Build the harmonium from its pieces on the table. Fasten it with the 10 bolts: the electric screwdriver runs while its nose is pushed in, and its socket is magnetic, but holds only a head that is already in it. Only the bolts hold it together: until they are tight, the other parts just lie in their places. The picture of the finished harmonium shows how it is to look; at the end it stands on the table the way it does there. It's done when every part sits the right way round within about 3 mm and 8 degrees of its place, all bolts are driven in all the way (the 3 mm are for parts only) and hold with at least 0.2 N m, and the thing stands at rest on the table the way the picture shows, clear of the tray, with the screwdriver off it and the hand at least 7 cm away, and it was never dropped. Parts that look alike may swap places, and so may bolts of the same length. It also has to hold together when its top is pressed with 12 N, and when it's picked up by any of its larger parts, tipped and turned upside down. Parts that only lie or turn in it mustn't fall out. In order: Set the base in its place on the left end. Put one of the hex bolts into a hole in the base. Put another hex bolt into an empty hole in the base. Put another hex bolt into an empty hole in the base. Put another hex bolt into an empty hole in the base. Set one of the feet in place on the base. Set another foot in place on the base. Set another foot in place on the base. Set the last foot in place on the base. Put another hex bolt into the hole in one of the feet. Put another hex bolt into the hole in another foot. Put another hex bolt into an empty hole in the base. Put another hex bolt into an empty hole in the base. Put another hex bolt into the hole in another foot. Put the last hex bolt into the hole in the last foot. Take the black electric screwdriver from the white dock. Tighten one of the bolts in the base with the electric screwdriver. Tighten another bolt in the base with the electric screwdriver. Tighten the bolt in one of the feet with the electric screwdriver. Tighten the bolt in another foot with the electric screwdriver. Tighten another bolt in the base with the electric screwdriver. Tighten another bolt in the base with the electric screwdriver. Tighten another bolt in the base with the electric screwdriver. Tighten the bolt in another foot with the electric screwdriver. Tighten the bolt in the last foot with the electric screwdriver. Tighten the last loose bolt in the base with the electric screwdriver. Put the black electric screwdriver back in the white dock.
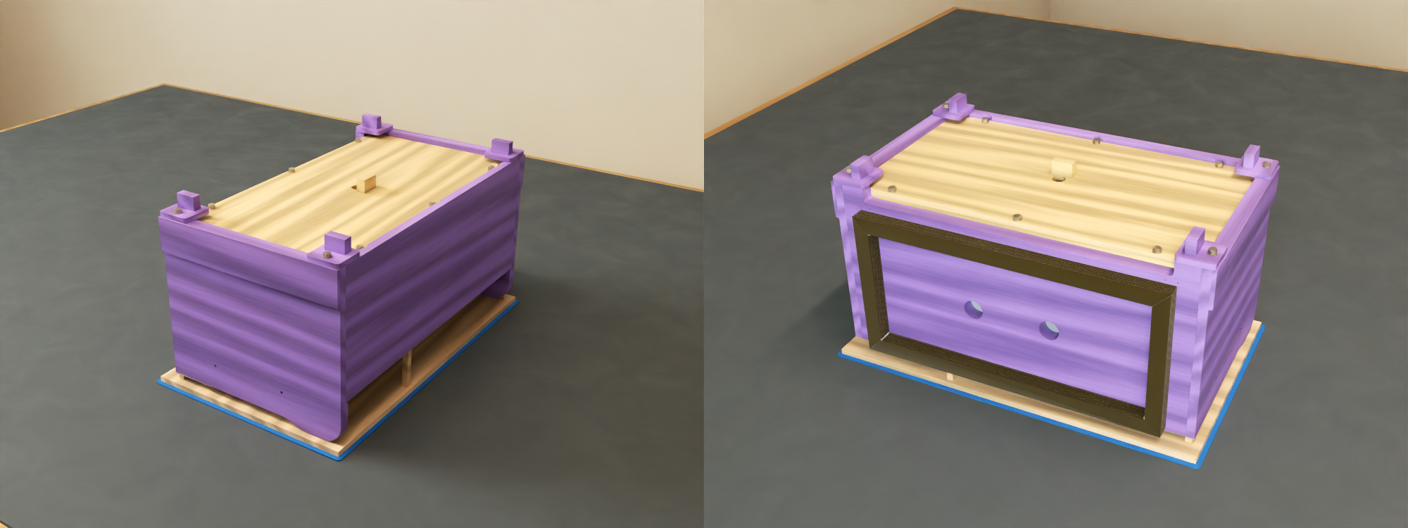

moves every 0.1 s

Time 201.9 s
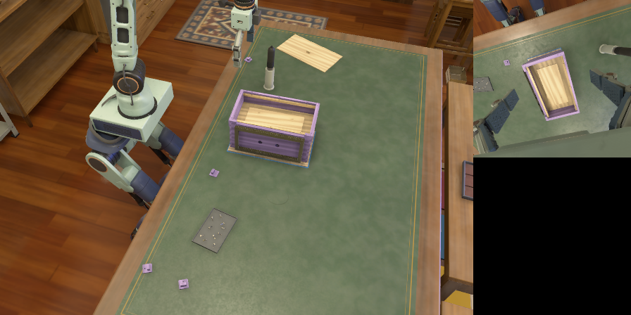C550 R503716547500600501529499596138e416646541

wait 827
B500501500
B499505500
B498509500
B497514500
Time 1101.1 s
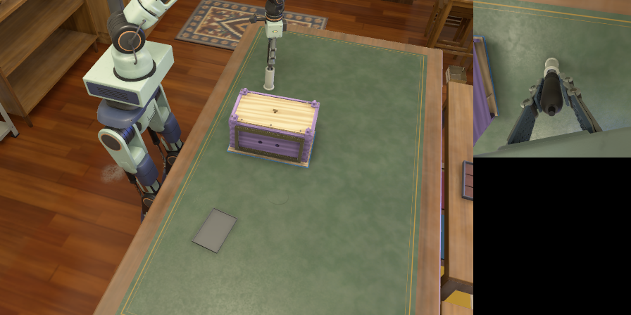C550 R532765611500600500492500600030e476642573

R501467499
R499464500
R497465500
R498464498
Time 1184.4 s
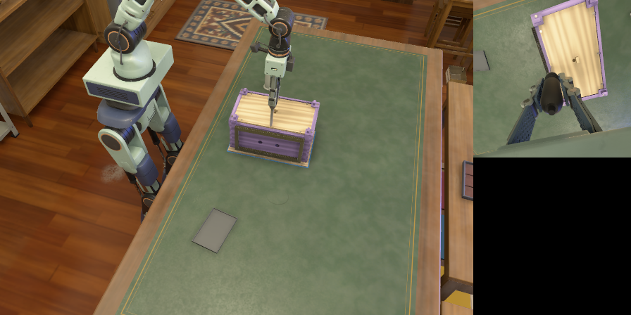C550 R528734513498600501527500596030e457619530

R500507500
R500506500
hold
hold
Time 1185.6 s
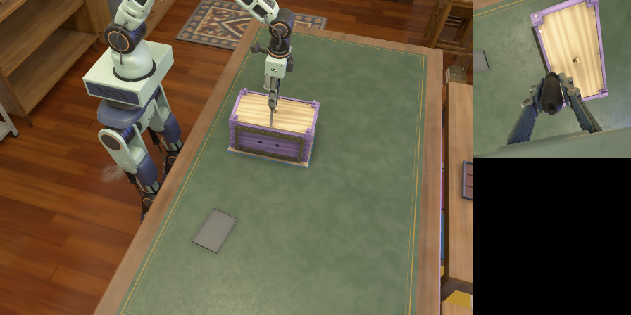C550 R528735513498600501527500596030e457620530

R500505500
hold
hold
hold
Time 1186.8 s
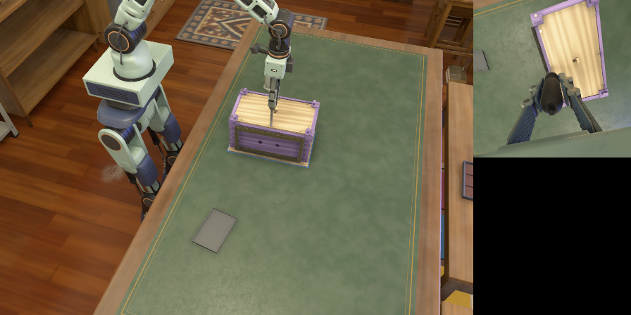C550 R528735513498600501527500596030e457620530

hold
hold
hold
hold
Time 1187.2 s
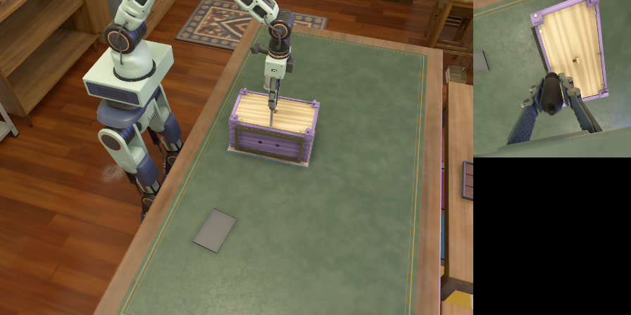C550 R528735513498600501527500596030e457620530

hold
hold
hold
R500505500
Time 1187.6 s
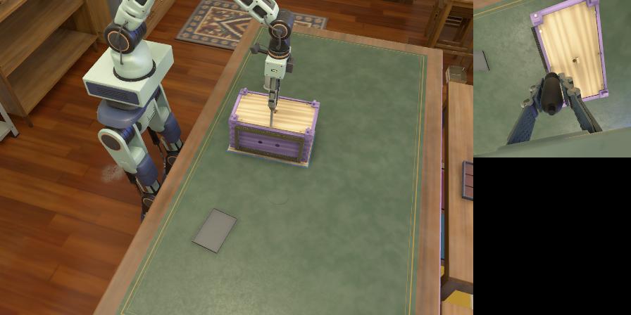C550 R528736513498600501527500596030e457620530

R500505499
hold
R500505499
hold
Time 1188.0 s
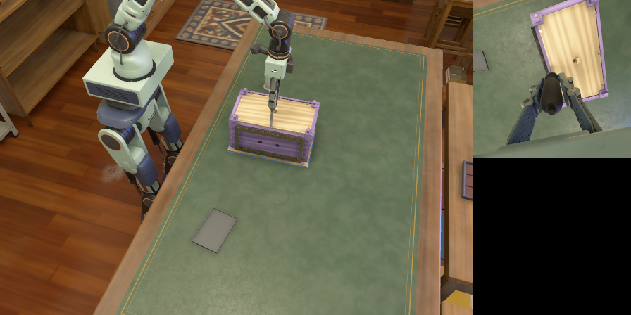C550 R528736512498600501527499596030e458620529

R500505500
hold
R501504500
hold
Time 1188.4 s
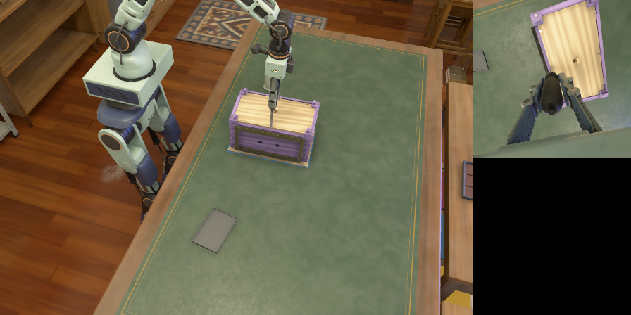C550 R528736513497600501527500596030e458620529

hold
R500504500
hold
hold
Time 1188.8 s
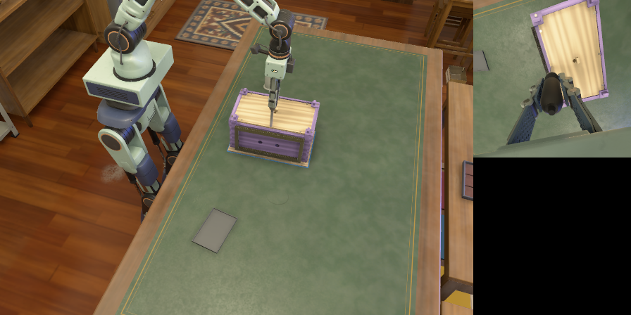C550 R528736513498600501527500596030e458620529

hold
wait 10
R500503500
R500500500
R499496501
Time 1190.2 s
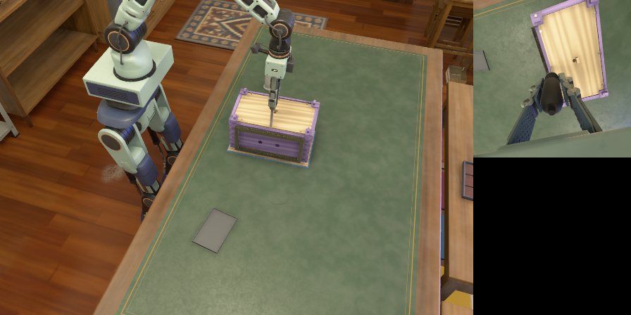C550 R528735513498600501527500596030e457620530

R498492501
R491487503
R483483505
R475486507
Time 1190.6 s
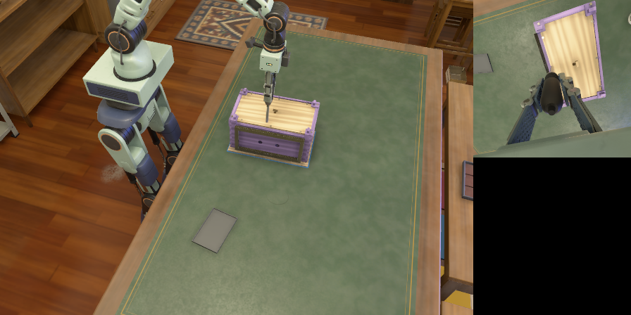C550 R524731514498600501527500596030e452616531

R468490508
R464495509
R465498509
R471502508
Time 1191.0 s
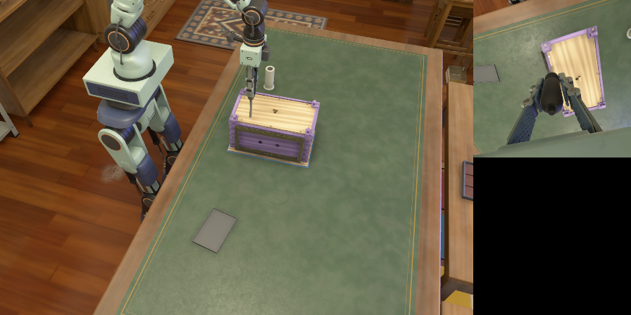C550 R507728518499600501527500596030e440610535

R478504506
R487504503
R494503501
R498502500
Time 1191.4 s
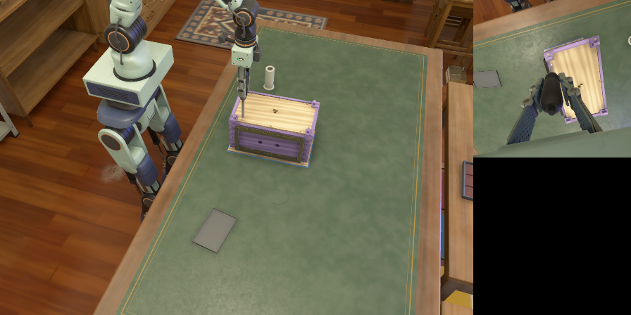C550 R502730519498600501527500596030e436608536

R500501500
hold
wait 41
R499500500
R498501500
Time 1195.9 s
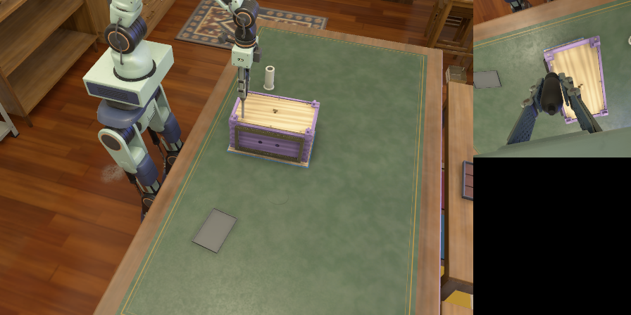C550 R502731519498600501527500596030e436608536

R497503500
R497504500
R497503501
R499502500
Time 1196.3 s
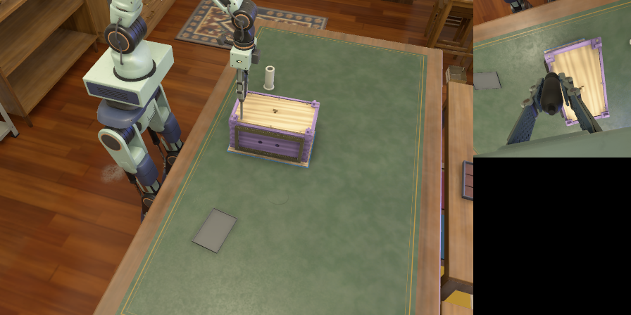C550 R501732519498600501527500596030e436609535

R500502500
R500502500
R500501501
R500501501
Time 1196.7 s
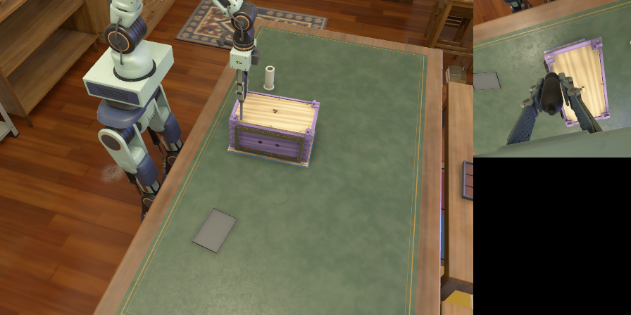C550 R501733519498600501527500596030e437609535

R500502501
hold
R500503500501500500500
hold
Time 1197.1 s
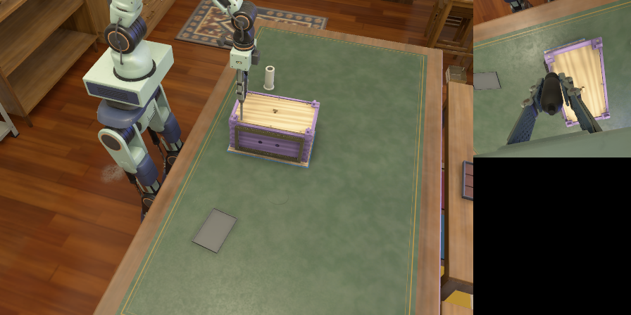C550 R501734519498600501527500596030e437609535

R500504500
R500505501
R500506501
R500507500
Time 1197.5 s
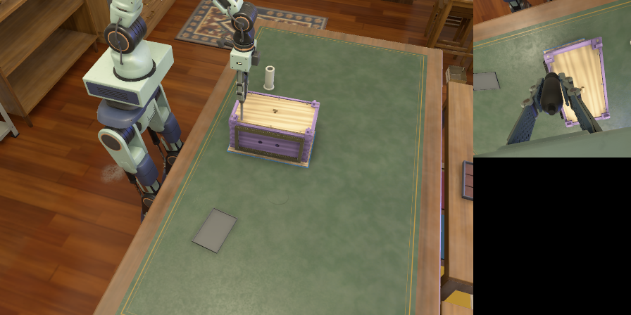C550 R501734520498600501527499596030e438609535

R500507500
hold
hold
hold
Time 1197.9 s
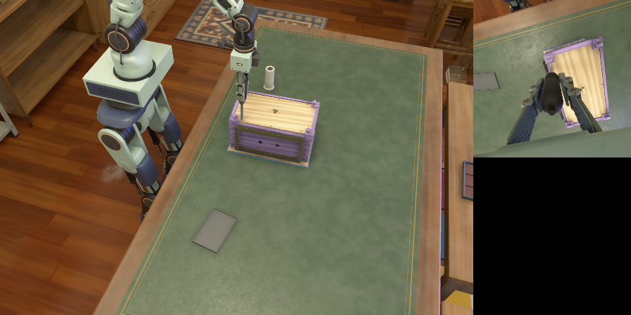C550 R502735520498600501527499596030e438609535

hold
R500505500
hold
R500504500
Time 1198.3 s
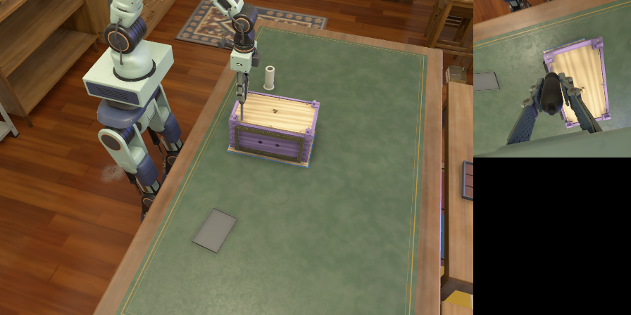C550 R502735520498600501527499596030e438609535

hold
R499504500
hold
hold
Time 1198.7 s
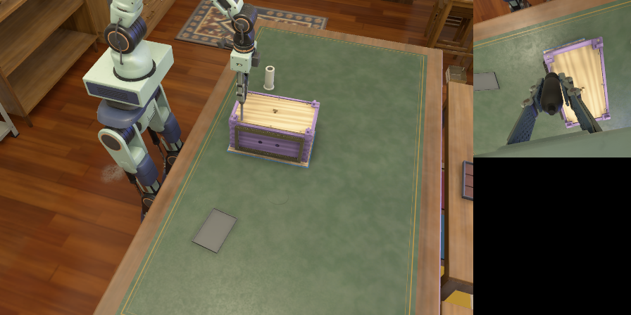C550 R501735520498600501527499596030e438609535

hold
hold
R500505500
hold
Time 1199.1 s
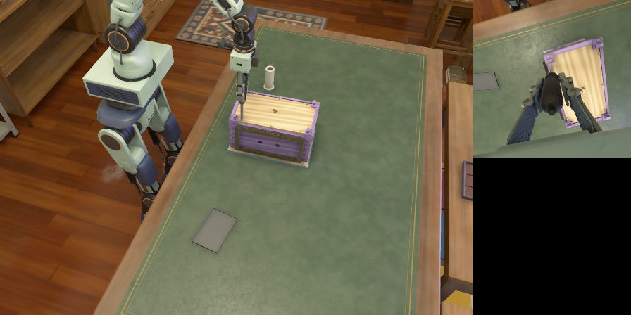C550 R502735520498600501527499596030e438609535

R500504500
hold
hold
hold
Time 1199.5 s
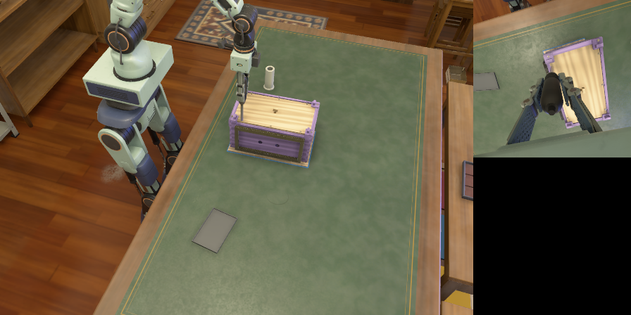C550 R502735520498600501527499596030e439609535

hold
hold
hold
hold
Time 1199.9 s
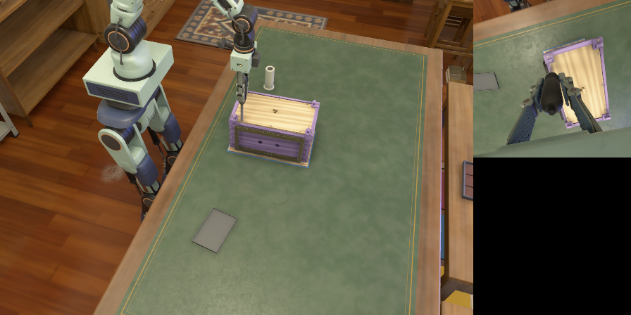C550 R502735520498600501527499596030e439609535

R500504500
hold
hold
R500504500
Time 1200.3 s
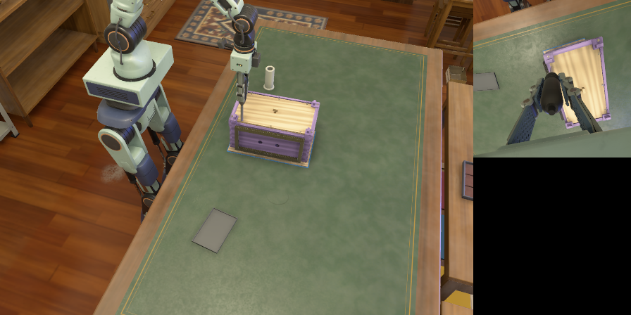C550 R502735520498600501527499596030e439609535

hold
R500505500
hold
R499504500
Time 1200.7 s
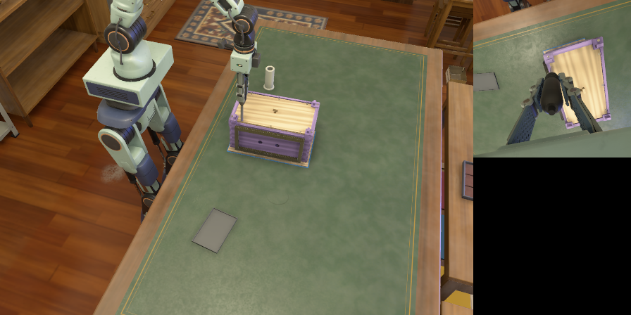C550 R502736519498600501527499596030e439610535

hold
hold
R500504500
hold
